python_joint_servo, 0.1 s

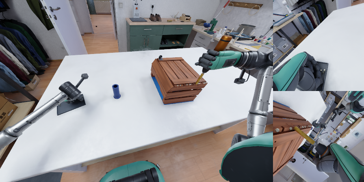R joints 19 39 40 100 106 -92 -141, 497 -416 1040, 95 27 -14, -29 95 -14, 0, tips 34 65 102, 20 39 66, 6 37 66, -10 34 62, -22 32 59. L joints 51 40 -54 98 16 -88 103, 589 233 759, 18 -13 -97, -57 -82 0, 0, tips 18 -39 106, 19 -52 108, 7 -45 65, -10 -42 57, -21 -41 52. Torso joints 198. Base. Head -14 37. Camera 161 -20 1244, 65 -19 -74, -23 -97 4
right.servo_j([0.339, 0.677, 0.701, 1.752, 1.850, -1.603, -2.462])
right.gripper.move(0.000)
right.move_thumb(0.034, 0.065, 0.102)
right.move_index(0.020, 0.039, 0.066)
right.move_middle(0.006, 0.037, 0.066)
right.move_ring(-0.010, 0.034, 0.062)
right.move_little(-0.022, 0.032, 0.059)
left.servo_j([0.891, 0.704, -0.944, 1.703, 0.283, -1.544, 1.802])
left.gripper.move(0.000)
left.move_thumb(0.018, -0.039, 0.106)
left.move_index(0.019, -0.052, 0.108)
left.move_middle(0.007, -0.045, 0.065)
left.move_ring(-0.010, -0.042, 0.057)
left.move_little(-0.021, -0.041, 0.052)
torso.move(0.198)
base.move(0.000, 0.000, 0.000)
head.move(-0.240, 0.652)

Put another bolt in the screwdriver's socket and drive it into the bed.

right.servo_j([0.337, 0.667, 0.703, 1.749, 1.850, -1.602, -2.478])
right.move_index(0.021, 0.047, 0.057)
right.move_middle(0.005, 0.048, 0.059)
right.move_ring(-0.011, 0.044, 0.055)
right.move_little(-0.022, 0.041, 0.046)
left.servo_j([0.894, 0.701, -0.944, 1.700, 0.284, -1.547, 1.799])
left.move_thumb(0.018, -0.041, 0.104)
left.move_index(0.020, -0.048, 0.105)
